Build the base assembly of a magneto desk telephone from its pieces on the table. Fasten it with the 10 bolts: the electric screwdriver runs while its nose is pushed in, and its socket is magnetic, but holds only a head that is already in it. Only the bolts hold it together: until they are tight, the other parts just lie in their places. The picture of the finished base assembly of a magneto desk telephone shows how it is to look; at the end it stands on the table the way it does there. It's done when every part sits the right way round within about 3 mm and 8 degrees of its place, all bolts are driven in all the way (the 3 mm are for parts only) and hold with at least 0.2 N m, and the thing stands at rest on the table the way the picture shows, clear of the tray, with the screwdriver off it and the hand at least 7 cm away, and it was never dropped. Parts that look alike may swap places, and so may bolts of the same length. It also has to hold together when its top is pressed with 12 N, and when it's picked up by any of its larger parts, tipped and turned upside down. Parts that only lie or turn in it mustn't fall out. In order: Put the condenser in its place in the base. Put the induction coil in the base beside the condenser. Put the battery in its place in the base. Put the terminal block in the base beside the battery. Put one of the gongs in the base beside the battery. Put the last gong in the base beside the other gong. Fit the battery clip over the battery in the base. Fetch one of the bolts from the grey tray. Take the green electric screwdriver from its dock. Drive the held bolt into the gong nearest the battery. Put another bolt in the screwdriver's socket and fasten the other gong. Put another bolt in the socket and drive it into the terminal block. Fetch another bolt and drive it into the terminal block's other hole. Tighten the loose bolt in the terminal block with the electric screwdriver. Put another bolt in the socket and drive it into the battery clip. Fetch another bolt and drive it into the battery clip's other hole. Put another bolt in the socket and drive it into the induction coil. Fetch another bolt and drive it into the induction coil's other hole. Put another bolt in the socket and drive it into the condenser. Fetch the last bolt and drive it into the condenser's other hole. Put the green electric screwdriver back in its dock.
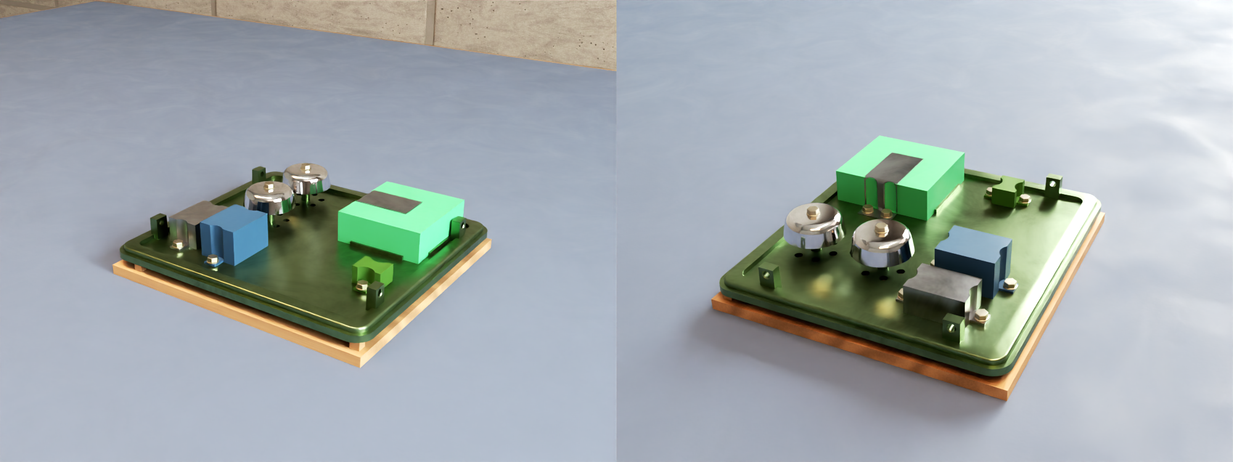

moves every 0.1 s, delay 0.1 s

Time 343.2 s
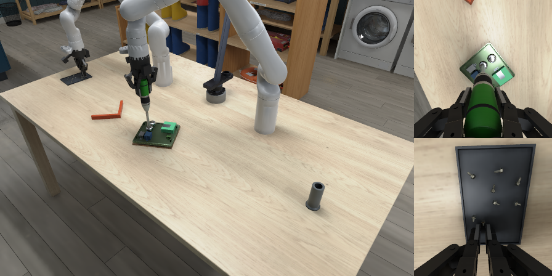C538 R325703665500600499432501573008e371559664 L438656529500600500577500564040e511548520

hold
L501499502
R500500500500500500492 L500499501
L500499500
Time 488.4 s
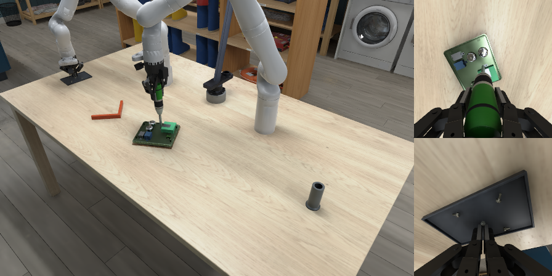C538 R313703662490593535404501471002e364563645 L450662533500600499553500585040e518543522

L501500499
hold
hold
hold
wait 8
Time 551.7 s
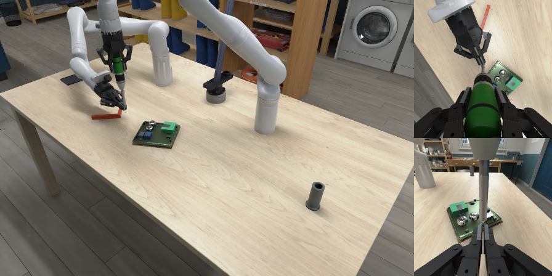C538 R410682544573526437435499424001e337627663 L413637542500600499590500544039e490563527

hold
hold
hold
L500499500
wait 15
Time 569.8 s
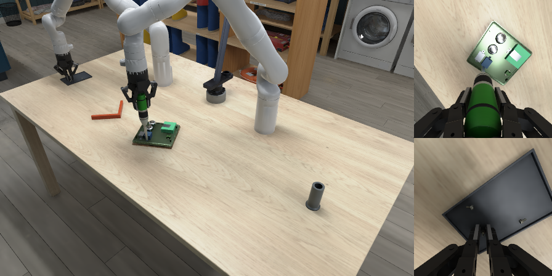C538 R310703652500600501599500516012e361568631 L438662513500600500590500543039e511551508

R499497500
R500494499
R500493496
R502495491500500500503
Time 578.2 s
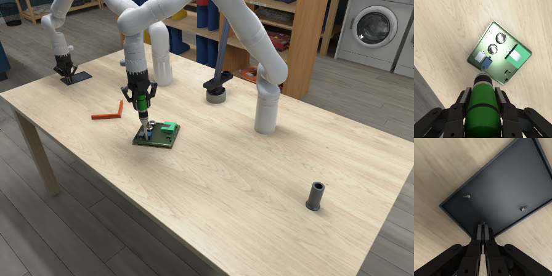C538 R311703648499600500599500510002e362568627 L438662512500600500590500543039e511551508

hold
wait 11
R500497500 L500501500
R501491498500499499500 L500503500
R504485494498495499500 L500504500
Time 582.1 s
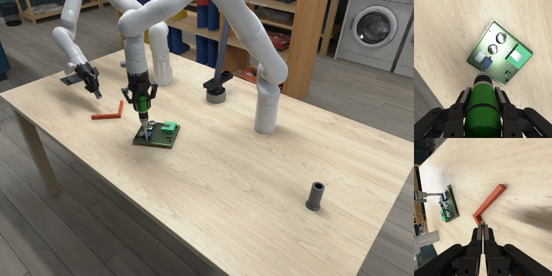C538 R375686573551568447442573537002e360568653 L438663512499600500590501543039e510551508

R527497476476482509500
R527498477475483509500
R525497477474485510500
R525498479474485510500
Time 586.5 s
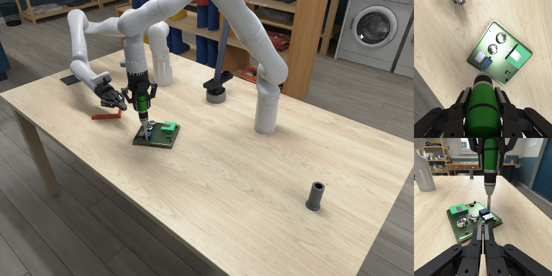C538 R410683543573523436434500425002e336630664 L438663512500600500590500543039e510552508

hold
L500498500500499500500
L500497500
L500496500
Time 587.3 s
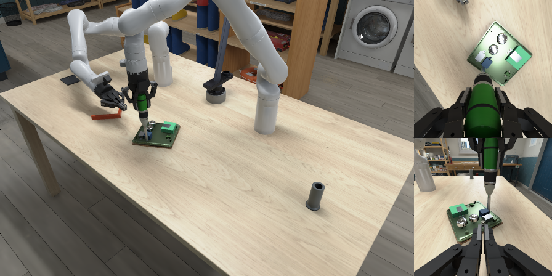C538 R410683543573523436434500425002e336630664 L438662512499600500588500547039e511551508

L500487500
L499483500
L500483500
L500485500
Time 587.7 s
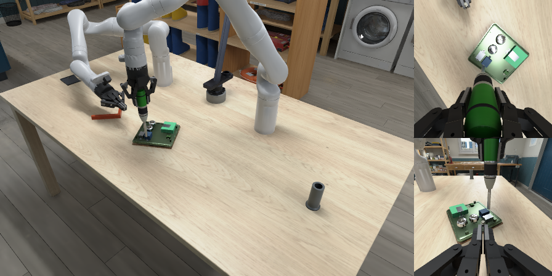C538 R410683543573523436434500425002e336630664 L438657512499600500588500547039e512550509

L500490500
L500495500
hold
hold
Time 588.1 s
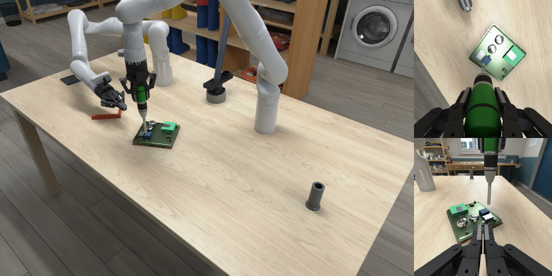C538 R410683543573523436434500425002e336630664 L438653512500600500588500547039e513549509

hold
hold
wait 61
L499498501500499500500
L495495505500497500500
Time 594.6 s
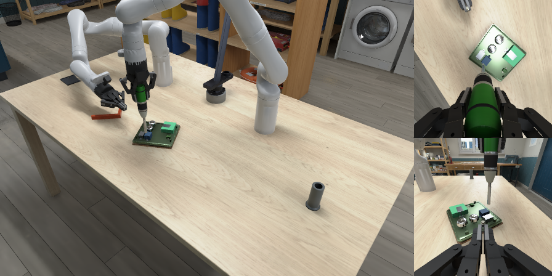C538 R410683543573523436434500425002e336630664 L438653512500600500588500547039e513549509

L490491511500494500500
L484485518500490500500
L479481524500487500500
L474478530500484500500
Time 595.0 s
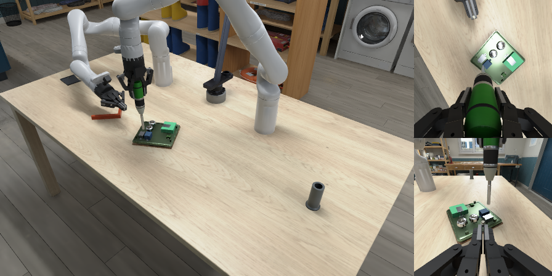C538 R410683543573523436434500425002e336630664 L434649516500600500584500555039e511550512

L472476533500482500500
L471475533500482500500
L472475532500483501500
L475479529500485501500
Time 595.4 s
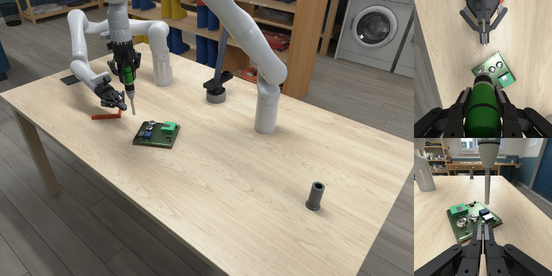C538 R410683543573523436434500425002e336630664 L423640530500600500568500574039e501554521

L478484525500487501500
L484496518500490500500
L489506511500494500500
L495509504
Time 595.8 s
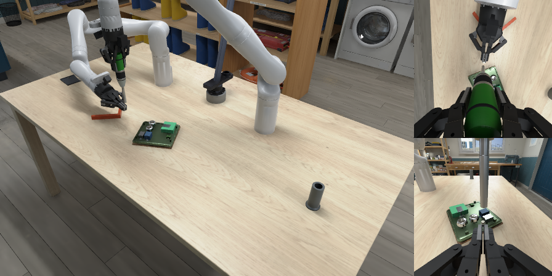C538 R410683543573523436434500425002e336630664 L414634540499600500552500586039e492561529

L498507501
R500499501 L500503500
hold
hold
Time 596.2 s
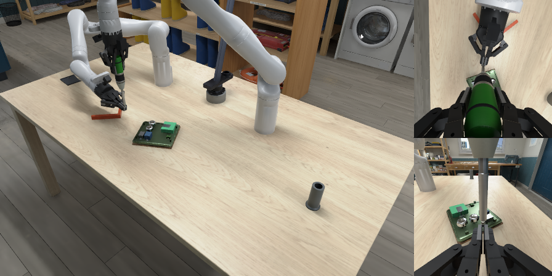C538 R410682543573523436434500425002e336630664 L412637541499600500550500586039e491562529

hold
hold
hold
hold
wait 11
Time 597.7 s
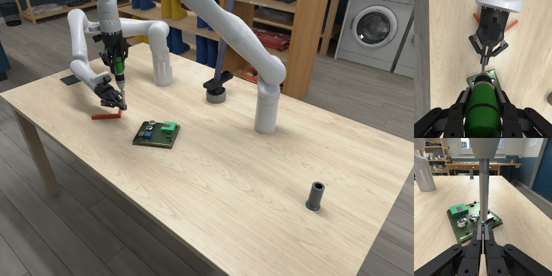C538 R410682544573523436434500425002e336629664 L412637541499600500550500586039e491562529

hold
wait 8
L501499500
L501500500
L501500501
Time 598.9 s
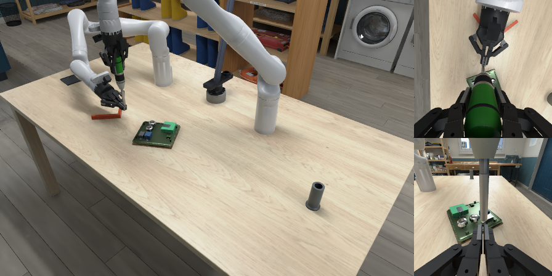C538 R410682544573523436434500425002e336629664 L412637541499600500550500586039e491562529

L501500501
L500501501
L500501500
L500501499500498500500
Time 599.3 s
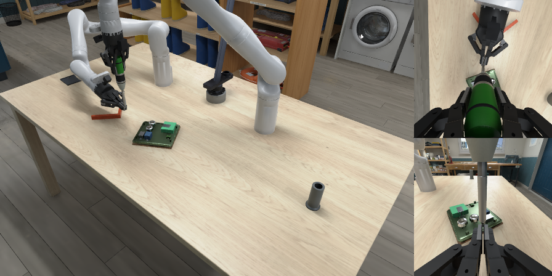C538 R410682544573523436434500425002e336629664 L413638542499600500550500586039e491561529

L500500500500494500500
L500500500500496500500
L500500500500506500500
L500500500500511500500
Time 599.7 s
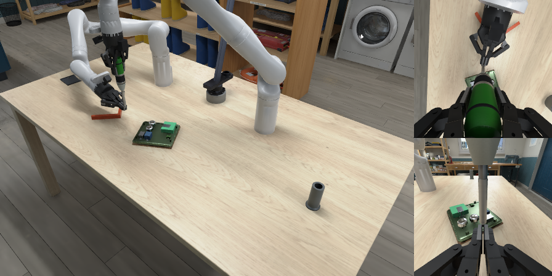C538 R410682543573523436434500425002e336629664 L413639542499600500546500589039e491561529

L500500500500504500500
L500499500500496500500
R500500500
hold
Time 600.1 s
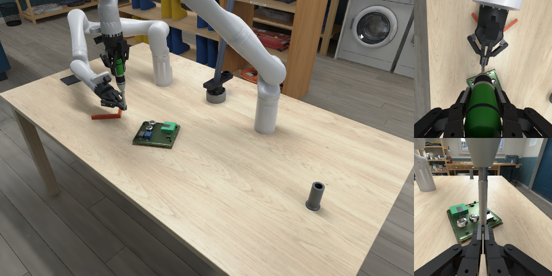C538 R410682543573523436434500425002e336629664 L413639542499600500551500586039e491561529

L500499500
hold
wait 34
R500501500500500500506
hold
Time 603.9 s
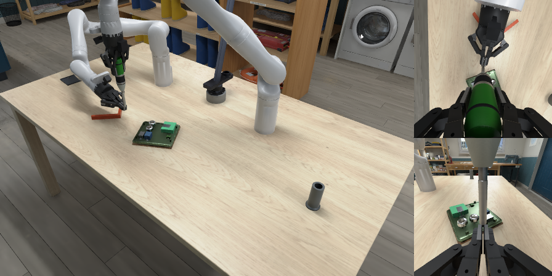C538 R410682543573523436434500425002e336629664 L413639542499600500550500586039e491561529

hold
hold
R499499501 L500497500
R494498505 L501492499
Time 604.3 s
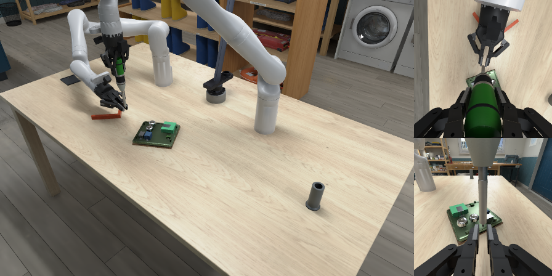C538 R410683543573523436434500425012e336630664 L413639542499600500550500586039e491561529

R487497512 L504490498
R477497521501499503500 L511495492
R471498529503498505500e508468518 L519504486
R465500535505497508500 L525511481500499499500
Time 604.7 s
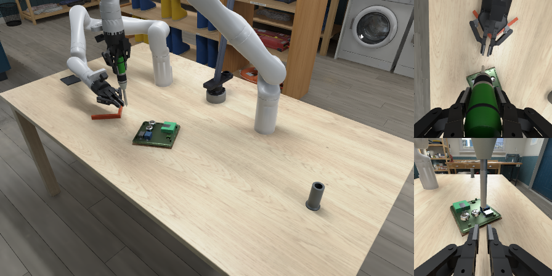C538 R403681550573525437435499424012e338626669 L416638540499600500550501586039e494559529

R465503540506496511500 L529512480
R463505542507496513500 L532514477
R463505542508495513500 L532515476
R462505542508495513500 L531516478
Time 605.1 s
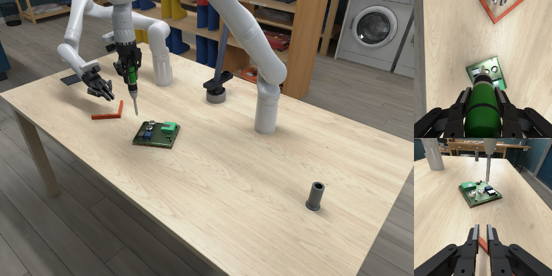C538 R388683567571542443438496421012e343609677 L428644530499600500550500587039e504551523

R462505542508495513500 L528518482
R463506543508496513500 L521519486
R464506542508495513500 L514519490
R463506543508495513500 L507518495
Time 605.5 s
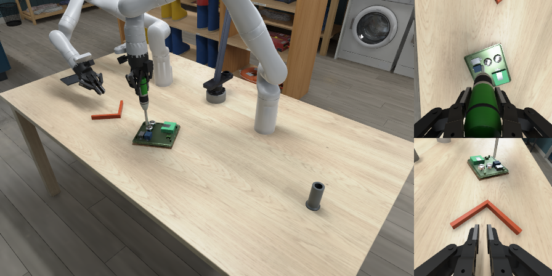C538 R373685585564560452444494417012e350594682 L438652523499600500550500587039e513547519

R463506542508495513500 L503517497
R462505543508496513500 L501514499
R463504541507495513500 L500509500
R462504542507496513500 L500503500
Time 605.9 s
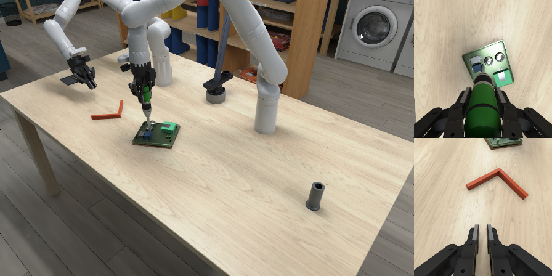C538 R359687600556574462450493414012e356585684 L440659522500600500550500587039e512548518

R463505542508496513500
R463505542508496513500
R462505542508495513500
R462505543508496513500
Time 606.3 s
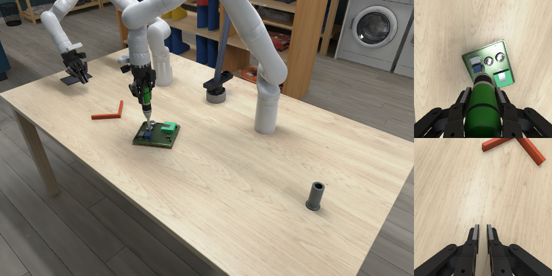C538 R342689620541588474457494410012e361579685 L440660522500600500550500587039e512548518

R461503541508496513500
R461504542508496513500
R461504541507496513500
R461504542507496514500
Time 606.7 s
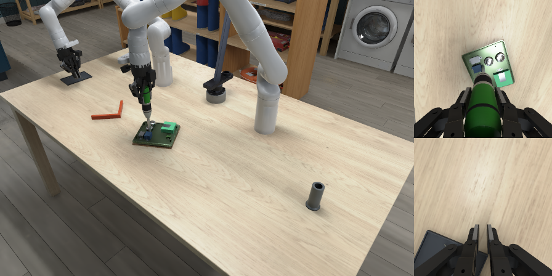C538 R326691638525596486464496407012e364576686 L440660522500600500550500587039e512548518

R463504542508496513500
R465505538507496512500
R469507534506497511500
R479514523504497508500
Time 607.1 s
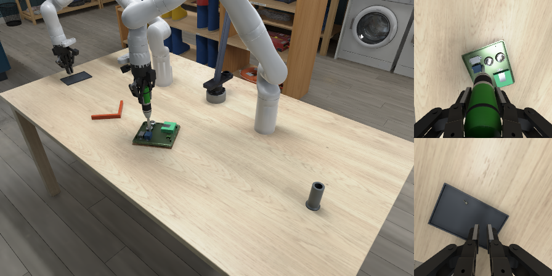C538 R310693655508600497469499405012e366575688 L440660522500600500550500587039e512548518

R488520513503498505500
R496520505
R499514500
hold
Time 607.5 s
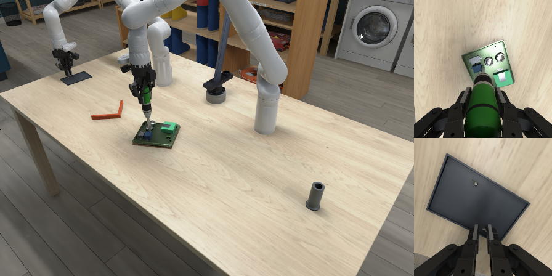C538 R306700661502600500471501404012e364577690 L440660522500600500550500587039e512548518

hold
R499500500500500501500
hold
R500500500
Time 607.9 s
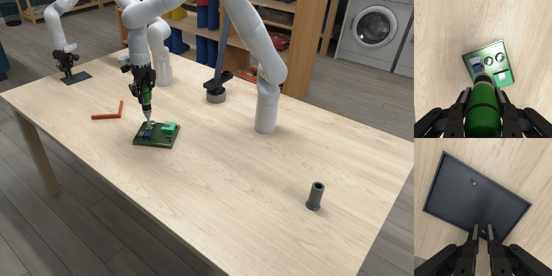C538 R306701660502600500471501404012e364578689 L440660522500600500550500587039e512548518

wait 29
R500501500 L499500500
hold
R501503500 L499500500
R500504500 L499500500
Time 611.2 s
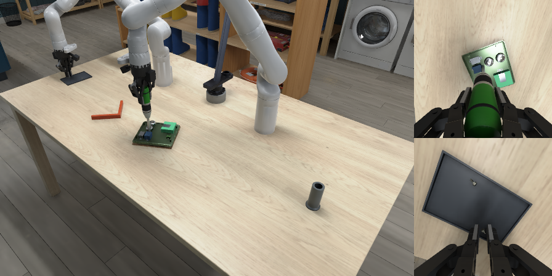C538 R306701660502600500471501404012e364578689 L439660522500600500550500587039e511548517

R500505500
R500503500 L500501500
R500502500
L500500500
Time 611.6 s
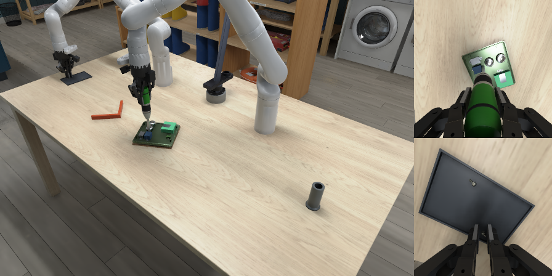C538 R306703660502600500471501404012e363579689 L439661522500600500550500587039e511548517

L501501500
R500500500500500500488 L502501500
hold
hold
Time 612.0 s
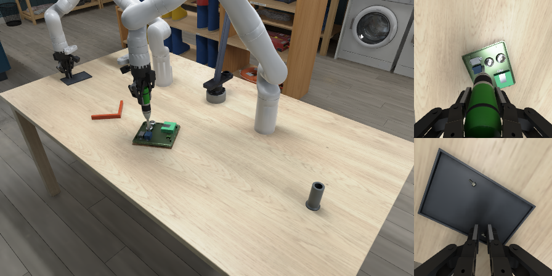C538 R306703660502600500471501404012e363579689 L439661522499600500550500587039e511548518

hold
hold
R504499497
R508498493 L499501500
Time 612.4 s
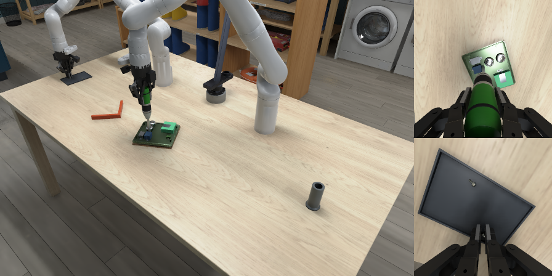C538 R306703660502600500471501404006e363579689 L439661522499600500550500587039e512548517

R509499491
R507501493 L499502500
R505502496
R502500498500500500514 L500502500
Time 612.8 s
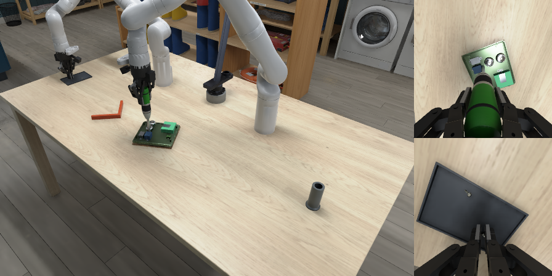C538 R309703657502600500471501404006e364577688 L439661522500600500550500587039e511548517

R501500499500500500506
R500500500
hold
hold
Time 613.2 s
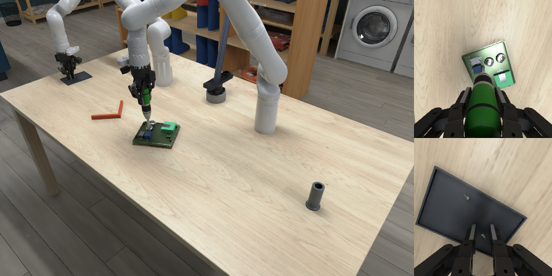C538 R310703657501600500471501404014e364576688 L439661522500600500550500587039e511548517

hold
hold
R500498500
R500494500
R498493500500498500500
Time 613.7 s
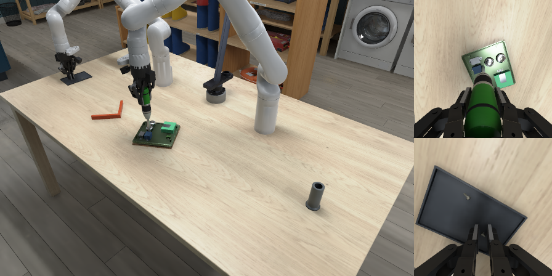C538 R310703657502600500471501404012e364576688 L439661522500600500550500587039e511548517

R497495501500496500500
R495498501500492500500
R492499501500488500500
R491500501500487500500
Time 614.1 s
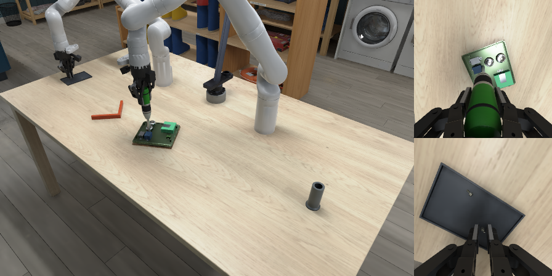C538 R308701657501600501477501403012e365576688 L439661522500600500550500587039e511548517

R493501502500489500497
R494501501500492500500
R496500500500494500500
hold
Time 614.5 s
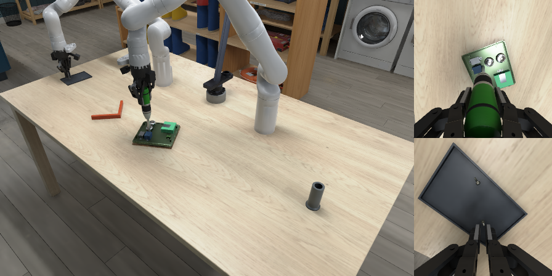C538 R305701658501600501493501400008e363579690 L439661522500600500550500587039e511548517

hold
hold
R500500500
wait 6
Re500488482
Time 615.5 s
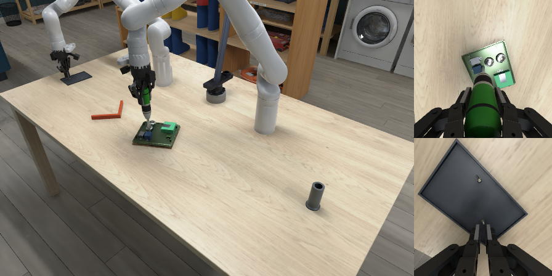C538 R305701658501600501496501400008e363579690 L439661522500600500550500587039e511548517

hold
hold
hold
hold
